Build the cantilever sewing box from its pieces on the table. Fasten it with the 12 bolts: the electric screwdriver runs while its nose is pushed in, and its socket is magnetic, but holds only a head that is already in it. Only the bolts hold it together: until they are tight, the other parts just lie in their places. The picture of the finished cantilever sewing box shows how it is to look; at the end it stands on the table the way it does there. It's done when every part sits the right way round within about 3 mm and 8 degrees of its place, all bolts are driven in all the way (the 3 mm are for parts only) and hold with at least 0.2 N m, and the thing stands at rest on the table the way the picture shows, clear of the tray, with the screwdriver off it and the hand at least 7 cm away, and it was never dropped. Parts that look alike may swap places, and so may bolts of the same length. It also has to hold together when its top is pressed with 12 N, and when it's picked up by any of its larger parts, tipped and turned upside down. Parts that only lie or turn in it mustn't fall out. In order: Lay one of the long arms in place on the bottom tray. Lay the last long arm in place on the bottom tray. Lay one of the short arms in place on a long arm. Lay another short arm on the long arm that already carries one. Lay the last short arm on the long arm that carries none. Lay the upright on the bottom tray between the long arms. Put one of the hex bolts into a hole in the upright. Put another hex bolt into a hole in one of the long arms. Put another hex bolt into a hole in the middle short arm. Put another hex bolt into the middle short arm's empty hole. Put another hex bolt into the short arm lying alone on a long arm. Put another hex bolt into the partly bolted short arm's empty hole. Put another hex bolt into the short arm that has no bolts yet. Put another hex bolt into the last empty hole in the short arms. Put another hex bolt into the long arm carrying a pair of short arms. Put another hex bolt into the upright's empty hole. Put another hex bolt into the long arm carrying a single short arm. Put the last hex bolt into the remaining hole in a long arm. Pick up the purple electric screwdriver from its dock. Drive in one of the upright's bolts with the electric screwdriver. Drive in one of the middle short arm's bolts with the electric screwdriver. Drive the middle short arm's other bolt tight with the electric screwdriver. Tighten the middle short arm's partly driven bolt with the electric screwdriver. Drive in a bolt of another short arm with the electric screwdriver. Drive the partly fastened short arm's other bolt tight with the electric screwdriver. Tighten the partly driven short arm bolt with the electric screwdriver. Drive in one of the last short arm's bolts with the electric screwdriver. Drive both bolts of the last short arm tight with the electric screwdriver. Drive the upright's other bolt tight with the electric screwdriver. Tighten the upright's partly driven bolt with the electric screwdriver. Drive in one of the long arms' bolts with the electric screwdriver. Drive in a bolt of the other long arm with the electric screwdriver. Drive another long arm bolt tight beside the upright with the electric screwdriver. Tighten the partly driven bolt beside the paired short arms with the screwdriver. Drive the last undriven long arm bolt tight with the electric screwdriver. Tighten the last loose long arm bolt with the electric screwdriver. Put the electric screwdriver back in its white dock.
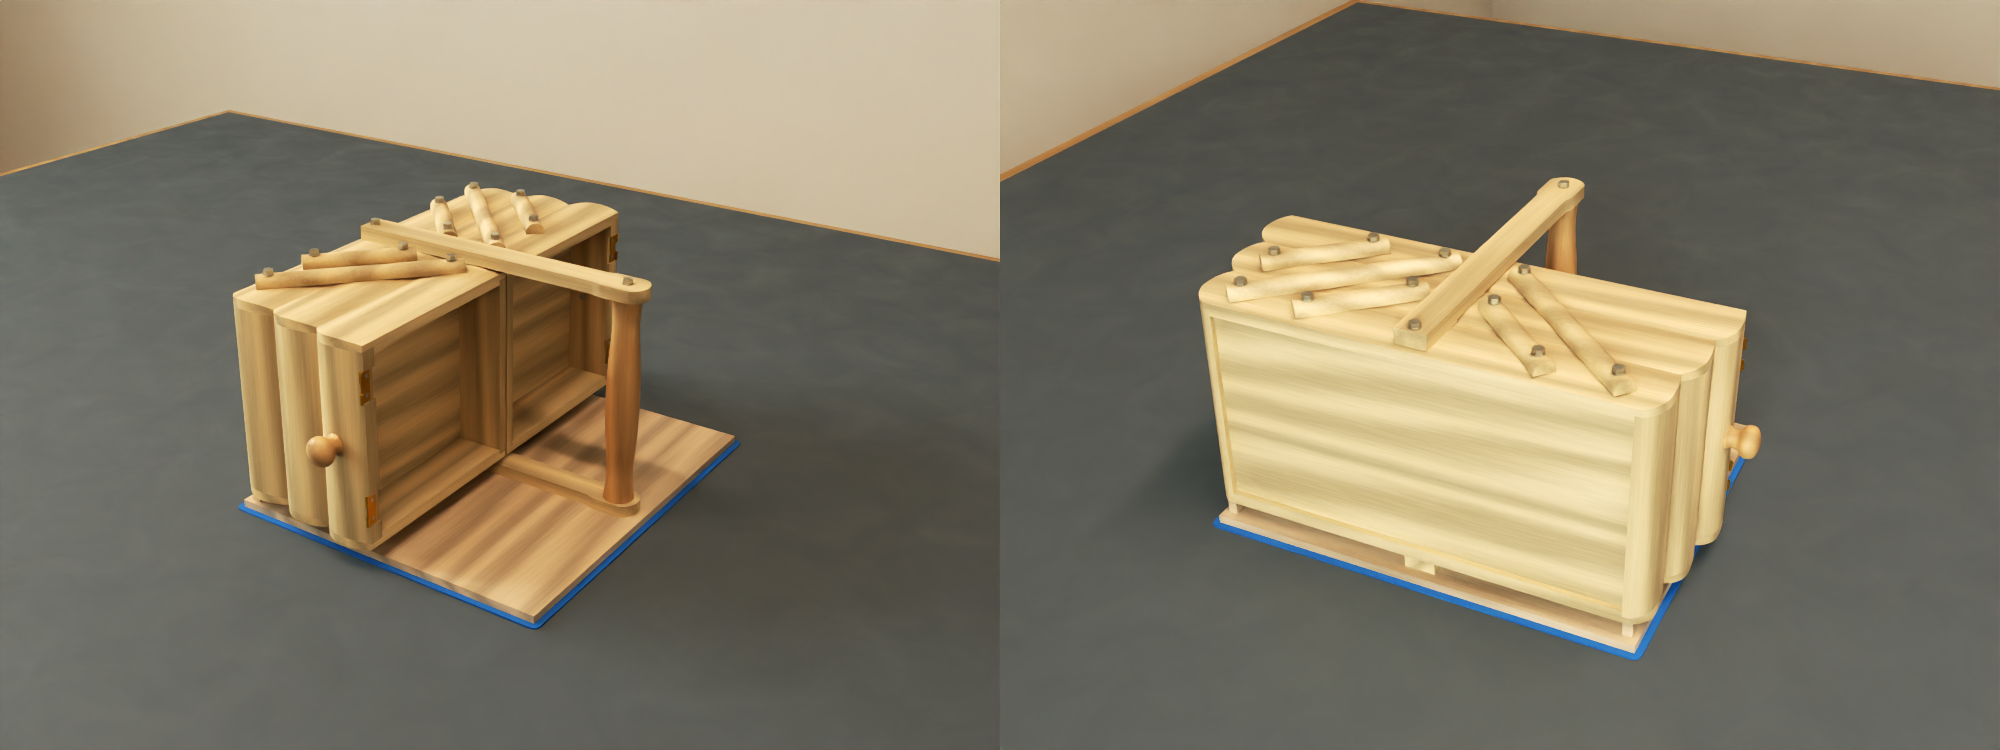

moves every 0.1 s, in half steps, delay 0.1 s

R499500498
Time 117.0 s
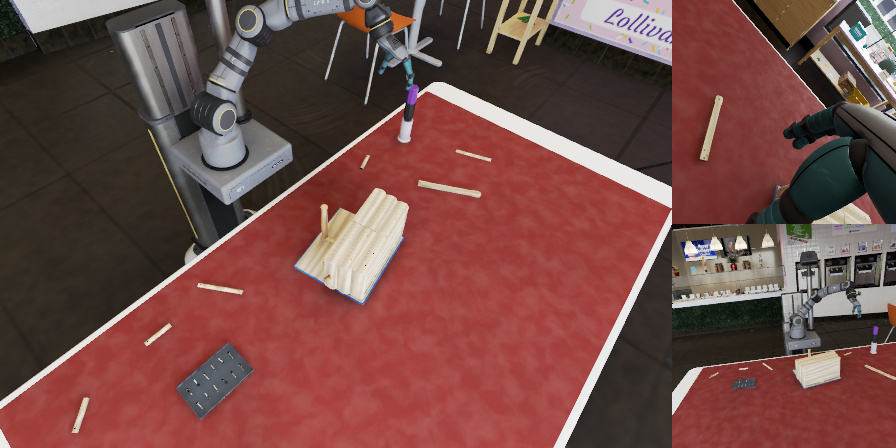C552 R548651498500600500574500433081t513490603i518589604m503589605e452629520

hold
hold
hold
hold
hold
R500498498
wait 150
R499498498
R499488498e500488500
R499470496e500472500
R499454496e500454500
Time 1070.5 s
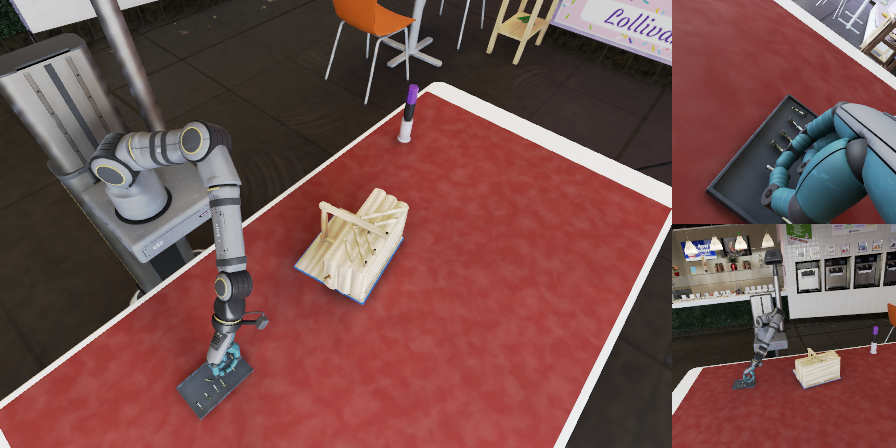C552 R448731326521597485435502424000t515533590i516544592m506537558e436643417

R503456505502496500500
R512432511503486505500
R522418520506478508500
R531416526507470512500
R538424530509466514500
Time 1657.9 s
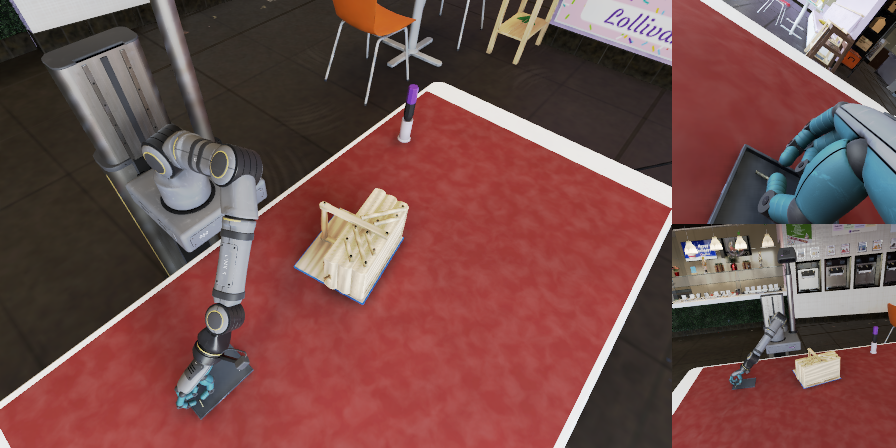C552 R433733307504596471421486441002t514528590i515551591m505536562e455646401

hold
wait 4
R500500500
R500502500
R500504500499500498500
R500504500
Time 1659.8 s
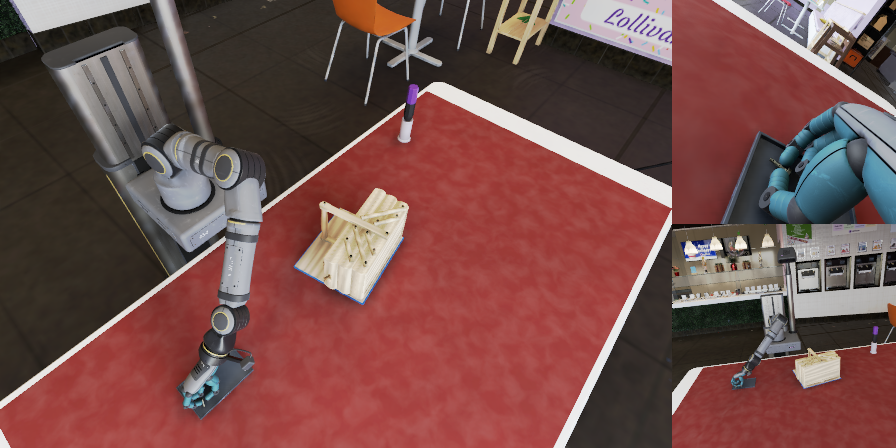C552 R435736309505595471420486441000t515531588i515551591m505536562e456648402

Rt500501501m500500497
R502504500
Ri500498500m500500497
Rt500500501i500498500m500500497
hold
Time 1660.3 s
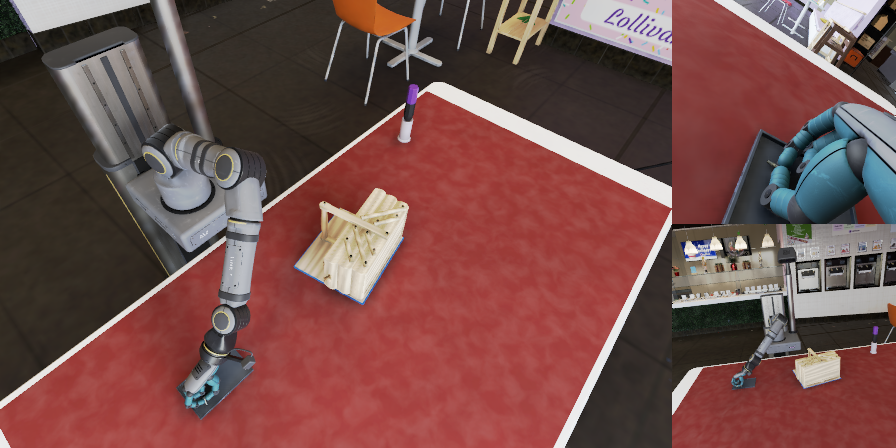C552 R436736309505595471421486441000t515533588i516548591m505536559e456648402

Rt500501501m500500497
Ri500499500
hold
Ri500498500m500501499
Rt499501500
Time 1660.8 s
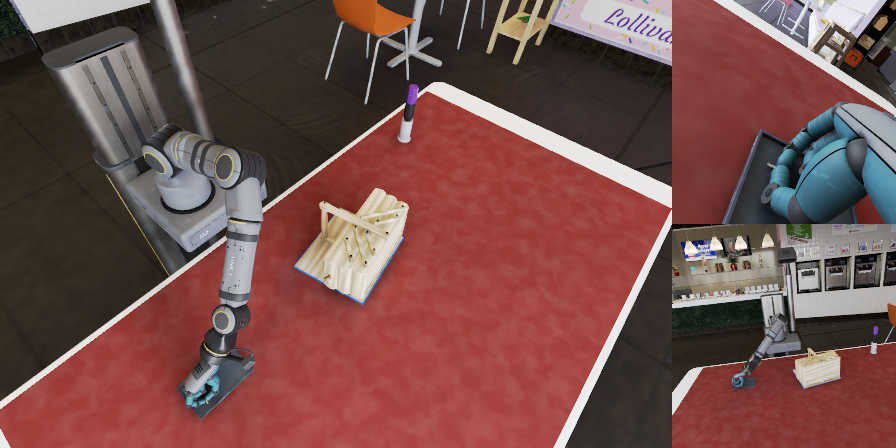C552 R436736309505595471421486441000t515534589i516546591m505537555e456648402

hold
hold
Ri500498499
hold
hold
Rt500502500
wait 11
Re526538522
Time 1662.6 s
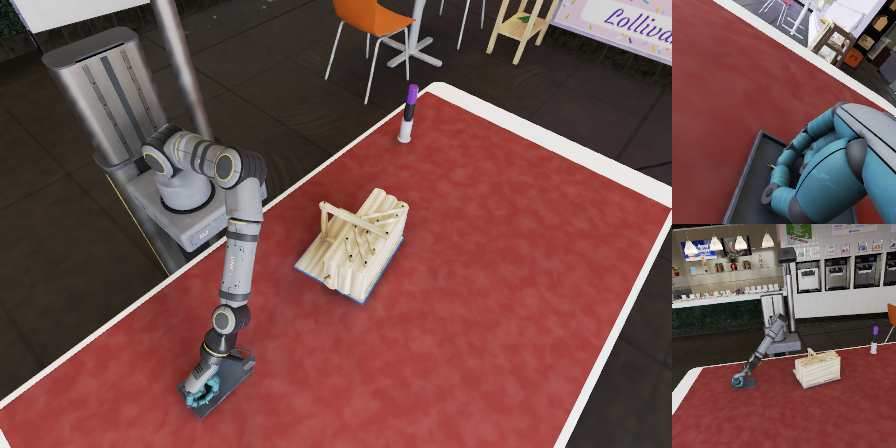C552 R436736309505595471421486441000t515534589i516546591m505537555e456648402

hold
R502498499t500501500
R500486498i500499500
R500476498m500500501
R500470500t500501500
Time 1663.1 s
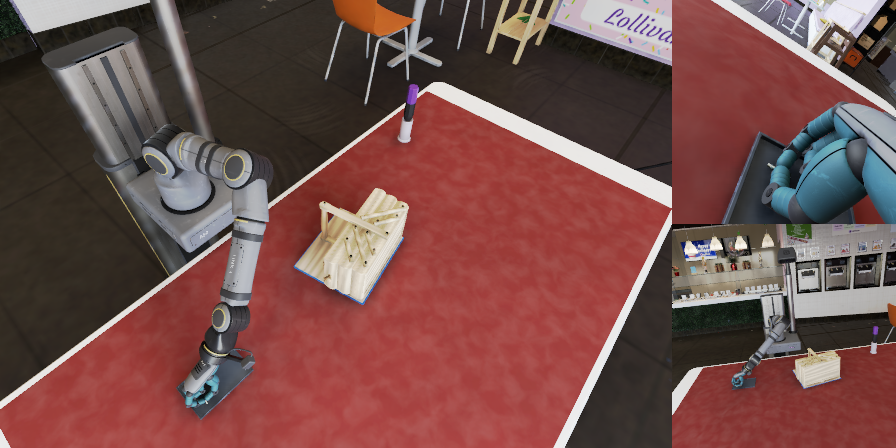C552 R436735309505595471421486441000t515534589i516546591m505537555e459652405

R500476500m500499502
hold
hold
Rm500500501
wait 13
Rm500500501
hold
hold
hold
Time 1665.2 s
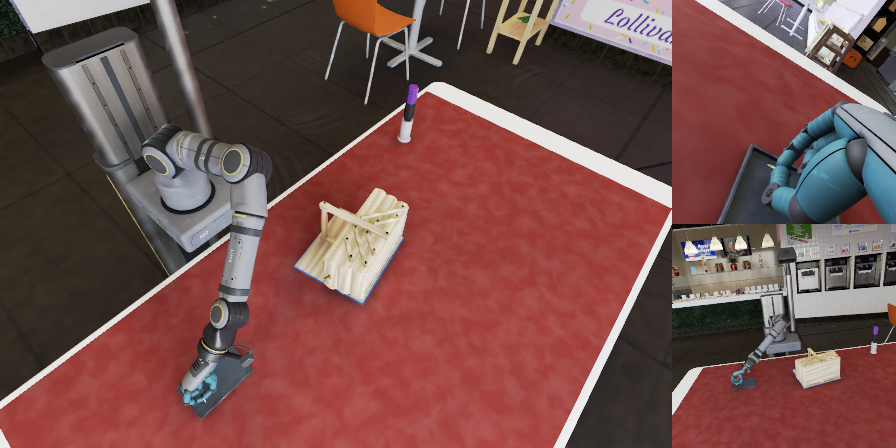C552 R436731309505595471421486441000t515534590i516546591m505536558e459649406

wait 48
R500490500
R500472502502498500500
R505452505503494503500
R509436512505488503500
R518430521507482506500
R526428529509474506500
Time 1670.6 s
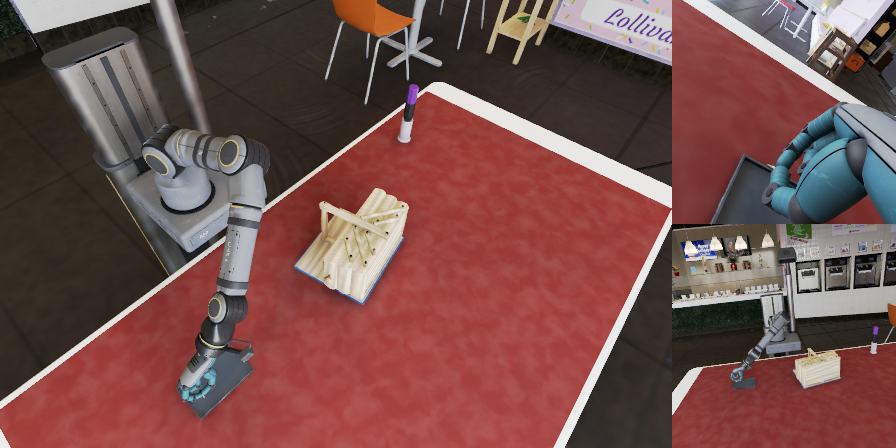C552 R437724310505596472423486438000t515534590i516546591m505536558e458643408

R532430536510470509500
R541434543512466509500
R546438548512464511500
R551442555513464513500
R554446560513462515500
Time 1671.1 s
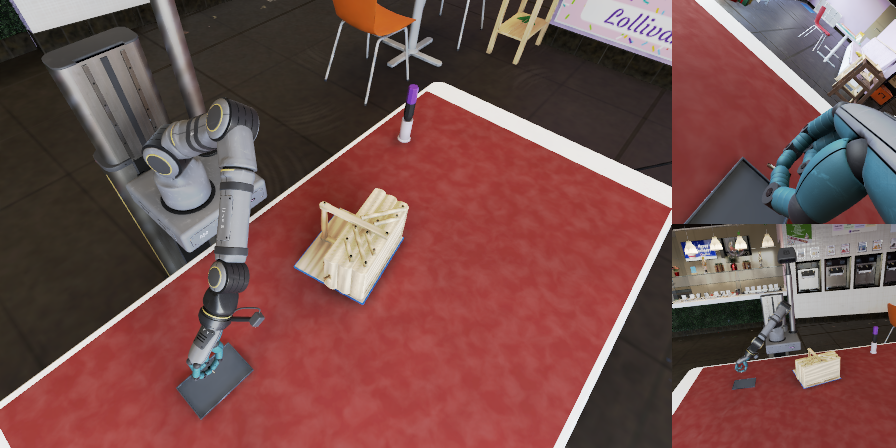C552 R444708318504598481440487421000t515534590i516546591m505536558e453627417

R559450565511460515500
R562454568510458517500
R565460571510456519500
R569464574510456519500
R572466577508454520500
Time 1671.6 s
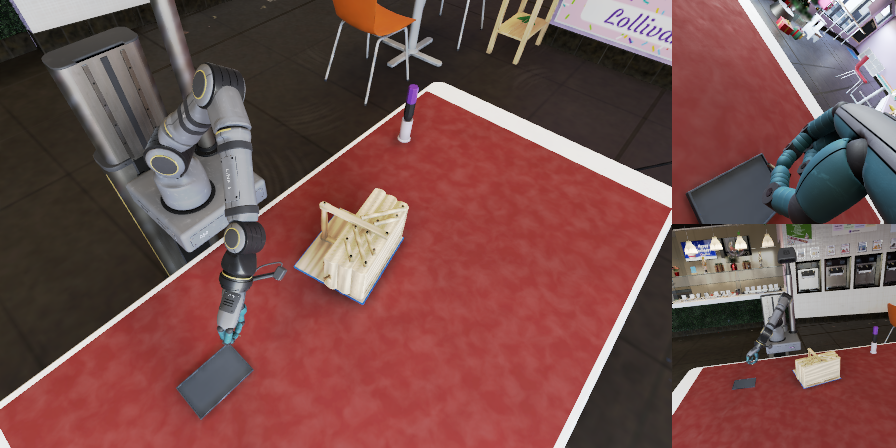C552 R457697334496599489470488405000t515534590i516546591m505536558e446616431

R574468579506454520500
R575470582505452522500
R575472582503454521500
R575474583501452521500
R575478583499452520500
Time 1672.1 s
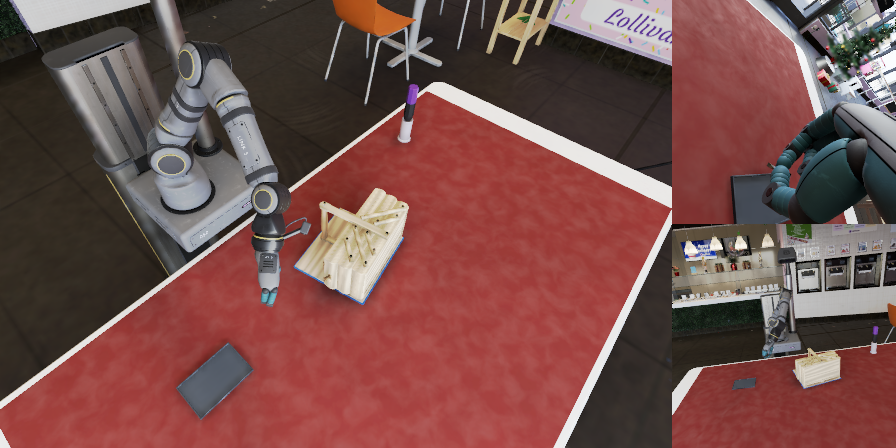C552 R474690352483598489508491401000t515534590i516546591m505536558e438610441

R572484585499452522500
R576486588496450524500
R579486591494448523500
R583486594493446523500
R586488596491444522500
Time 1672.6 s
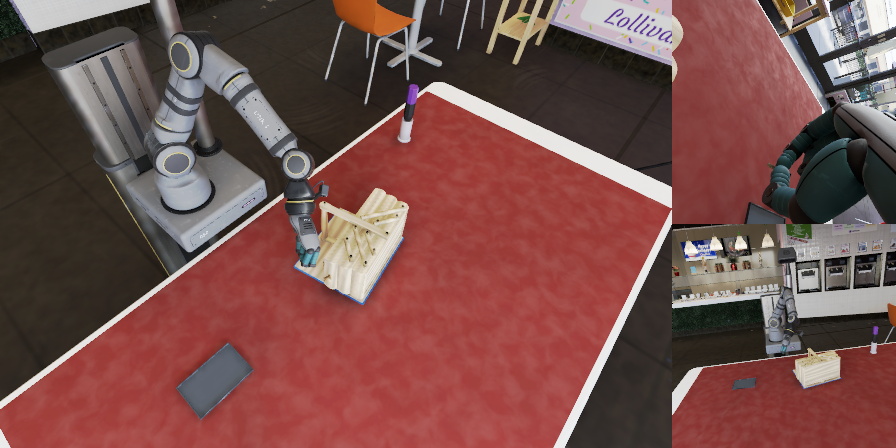C552 R491686372472594478547493412000t515534590i516545591m505536558e433608447

R588494599489444522500
R587496601485442521500
R583502600483442519500
R580508597481442518500
R572516587480444516500
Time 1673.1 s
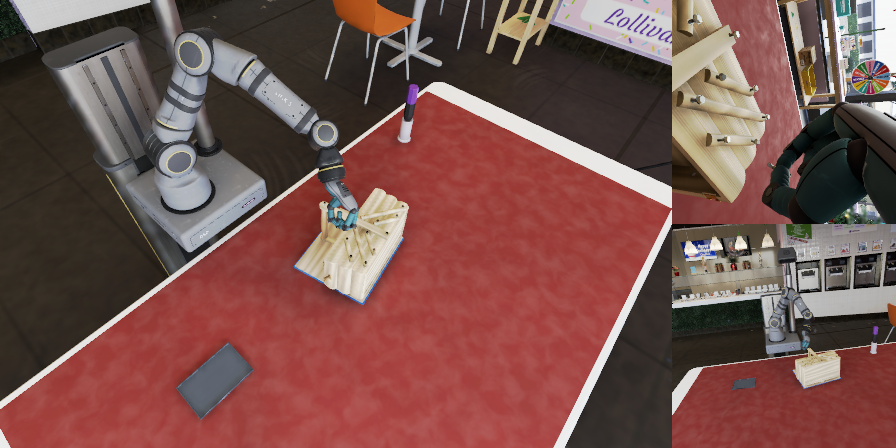C552 R510684394471585456581497441000t515534589i516545591m505536558e435610453

R564524575480446514500
R550528557484454508500
R534530537488468505500
R520526521495482503500
hold
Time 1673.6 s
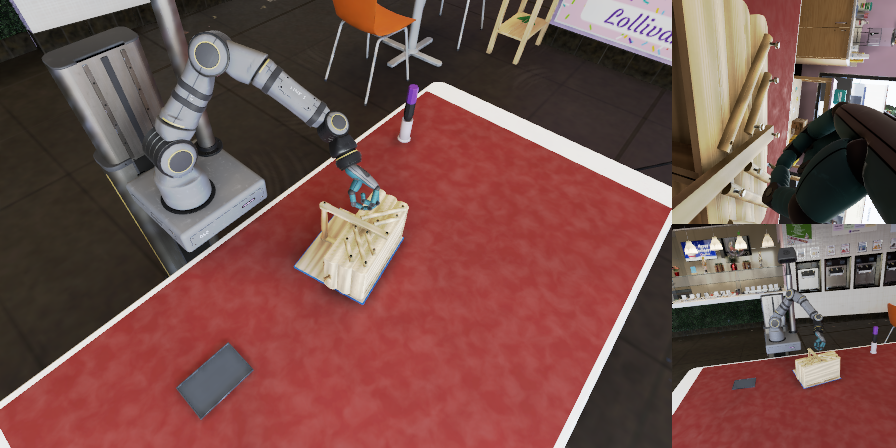C552 R524689409484575435597500476000t515534589i516545591m505536558e438615460

hold
hold
hold
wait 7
R500500498498500500500
R500500498492500500500
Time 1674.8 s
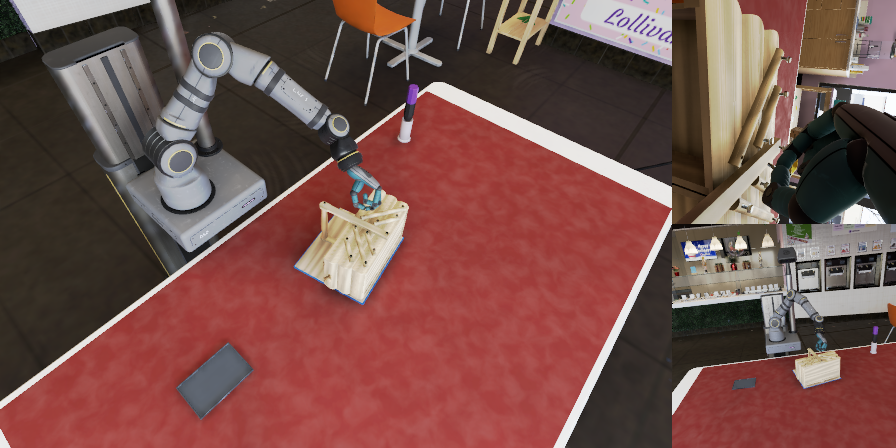C552 R526691410486574435598501479000t515534589i516545591m505536558e439616461

R500500498487500503500
R500500500483500504500
R500498500483500504500
R500500502483500504500
R500498500483500502500
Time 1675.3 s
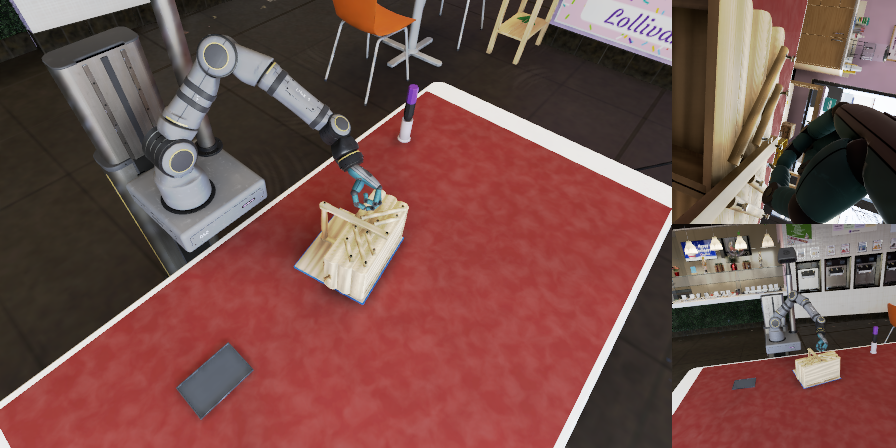C552 R526690411484566427598500479000t515535589i516545591m505536558e440619464

R500500500483500502500
R500498502483500502500
R500498500483500504500
R500498500485500505500
R500500500485500505500
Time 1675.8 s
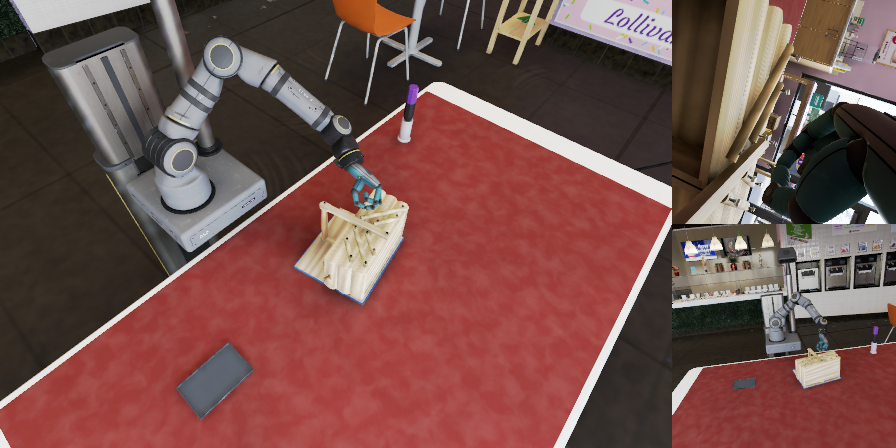C552 R526690411483555419598500479000t515535589i516545591m505536558e441623469

R500500500483500504500
R501500502483500504500
R500500502483500502500
R500498500485500503500
R499498498485500505500
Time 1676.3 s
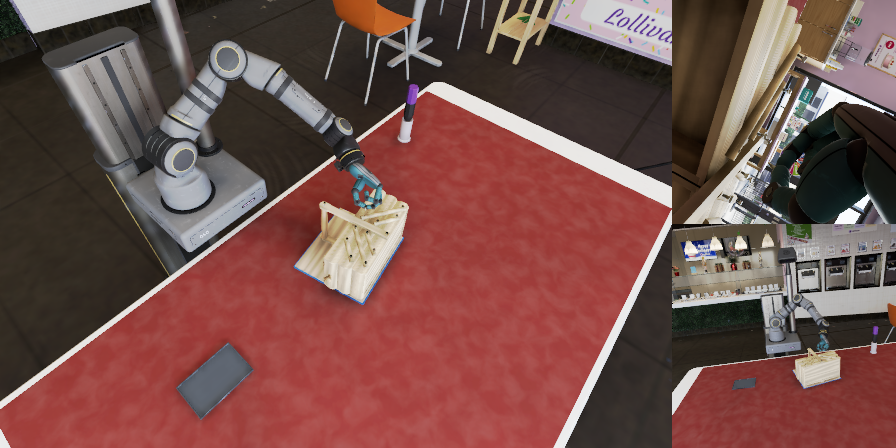C552 R526690411481544412598500479000t515535589i516545591m505536558e443627473

R499498498483500504500
R498500500485500503500
hold
hold
hold
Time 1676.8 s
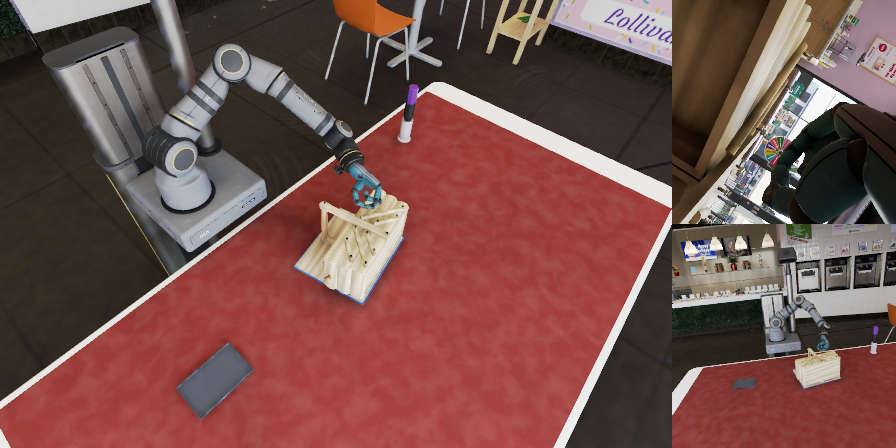C552 R526689411480534408598500479000t515535589i516545591m505536558e443631476

R500500498
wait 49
R499502498
R499508496
R501514496
R501518496
R501516496
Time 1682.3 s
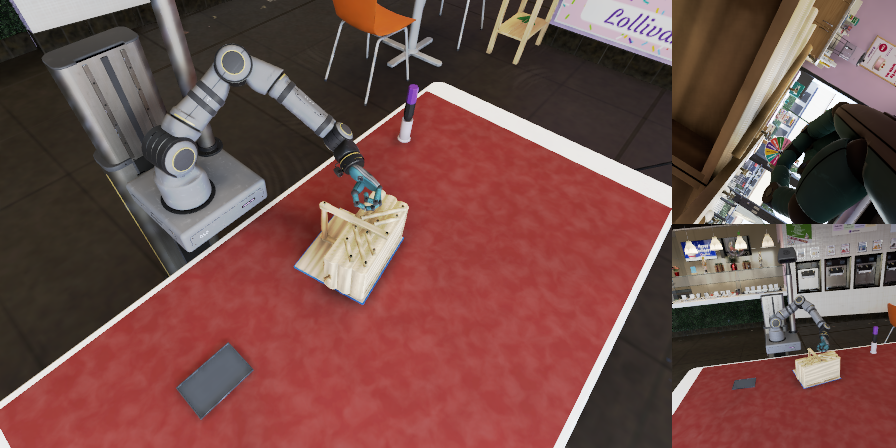C552 R526691411480534408598500479000t515535589i516545591m505536558e444632477

hold
R500504498
hold
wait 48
R499502498
R498508500
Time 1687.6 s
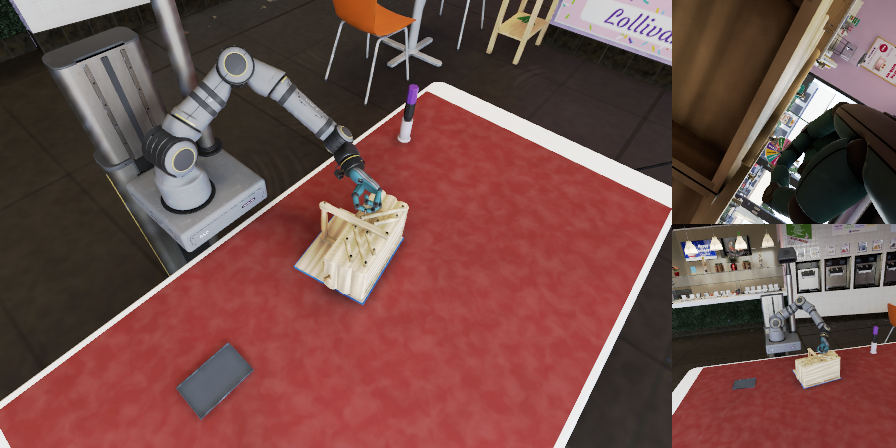C552 R526693411480534408598500479000t515535589i516545591m505536558e445633477

R498512500
R498514500
hold
hold
hold
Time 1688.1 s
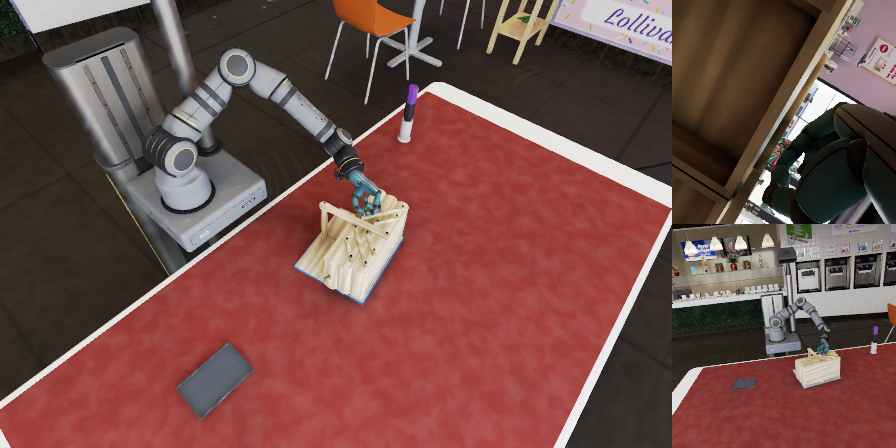C552 R526695411480534408598500479000t515535589i516545591m505536558e445635478

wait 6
R500500498
R500502498
R500504498500500502500
hold
R499502498
hold
hold
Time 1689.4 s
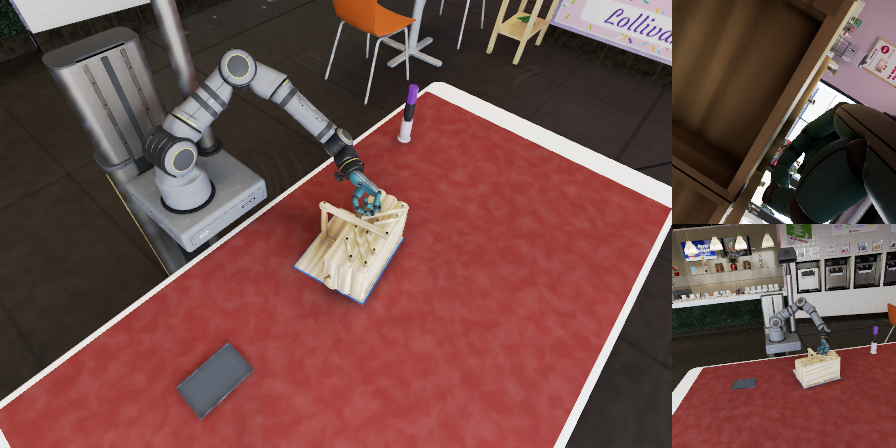C552 R526696411480534408598501479000t515535589i516545591m505537558e446635477

hold
hold
hold
hold
hold
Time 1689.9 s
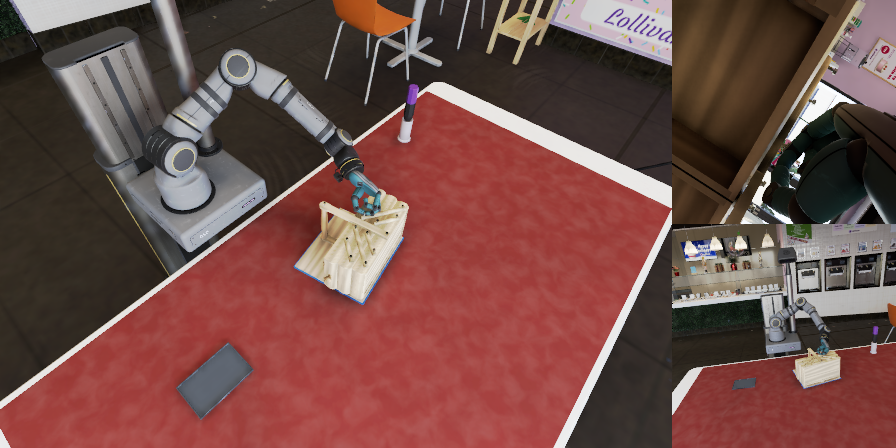C552 R526696411480534408598501479000t515535589i516545591m505537558e446635478

hold
hold
R500498498
hold
R501498496
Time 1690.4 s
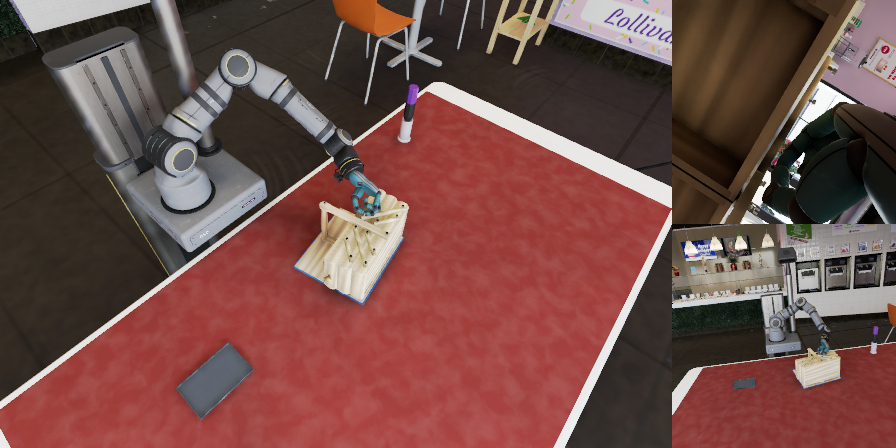C552 R526696411480534408598501479000t515535589i516545591m505537558e446635478

R499498496
hold
hold
hold
hold
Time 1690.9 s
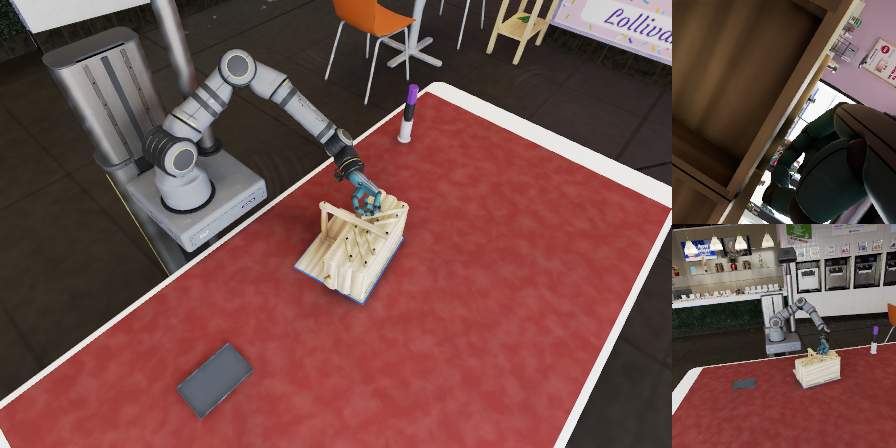C552 R526696411480534408598501479000t515535589i516545591m505537558e446635477

hold
hold
hold
hold
hold
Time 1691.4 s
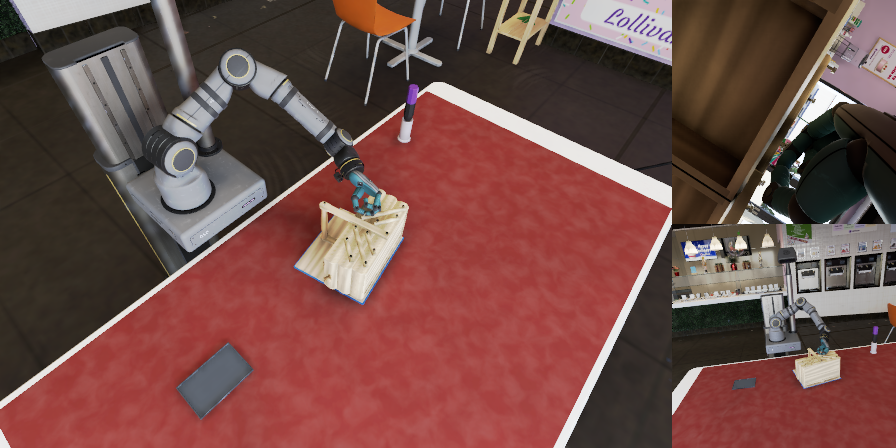C552 R526696411480534408598501479000t515535589i516545591m505537558e446635477

hold
R499500498
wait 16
R500500500
R500502500
hold
R500502498
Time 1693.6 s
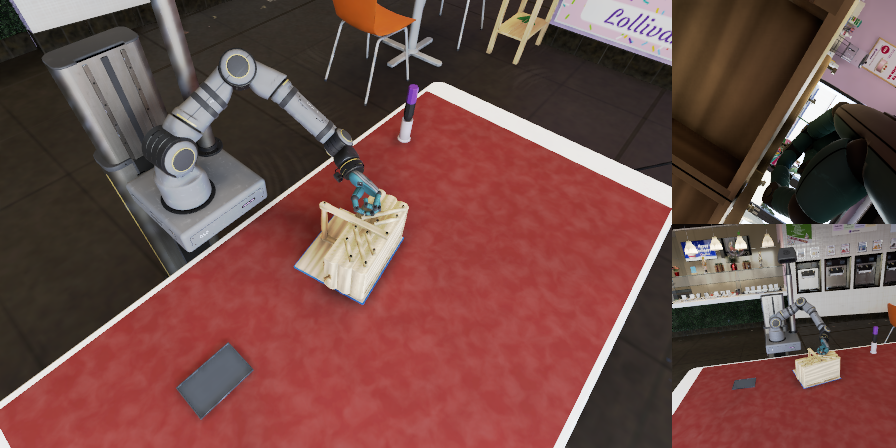C552 R526696411480534408598501479000t515535589i516545591m505537558e446635477

hold
hold
hold
hold
hold
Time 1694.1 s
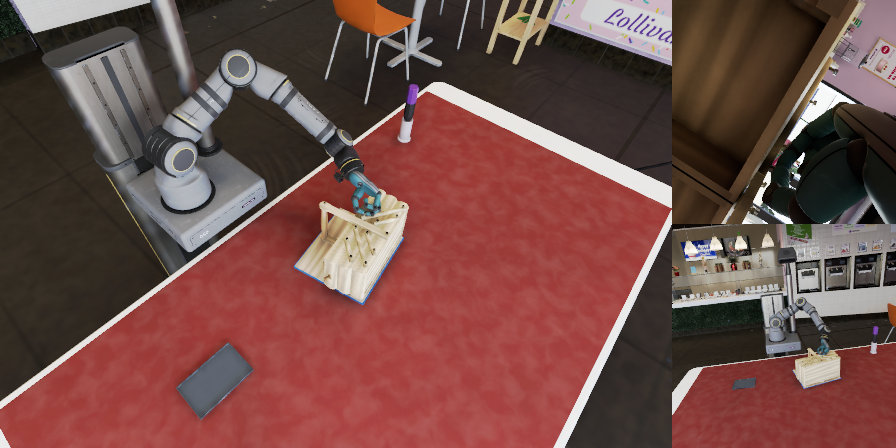C552 R526696411480534408598501479000t515534590i516545591m505537558e446635478

hold
hold
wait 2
R499502498
hold
hold
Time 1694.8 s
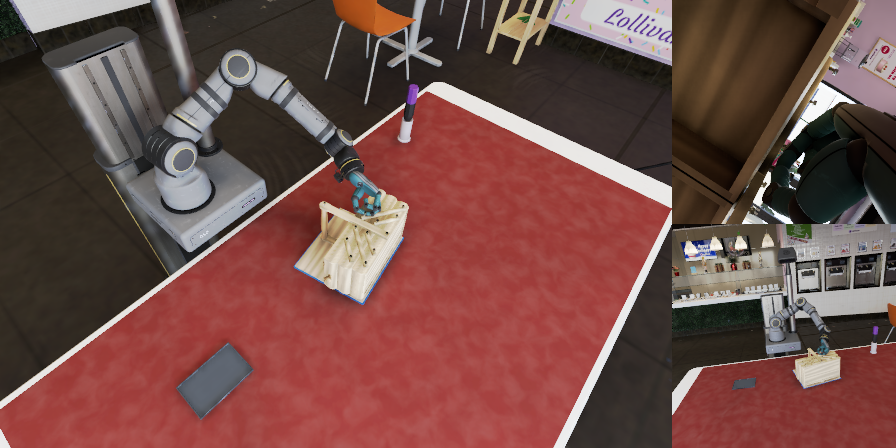C552 R526696411480534408598501479000t515534590i516545591m505537558e446635478

hold
hold
hold
hold
hold
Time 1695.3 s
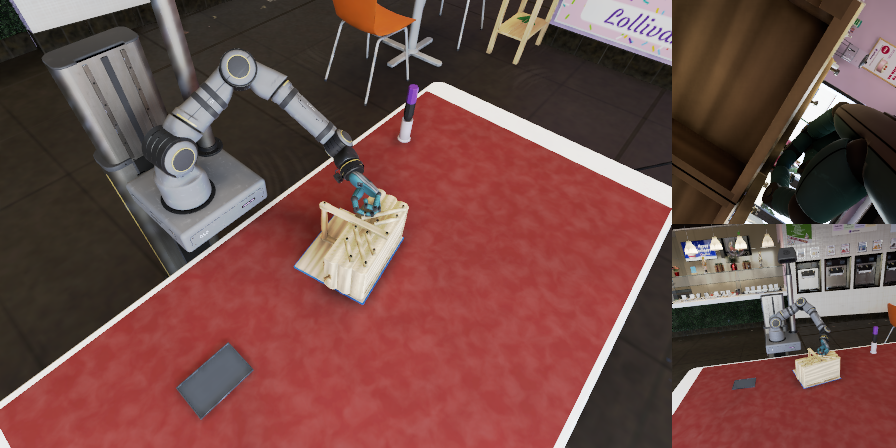C552 R526696411480534408598501479000t515534590i516545591m505537558e446636478

hold
hold
hold
hold
hold
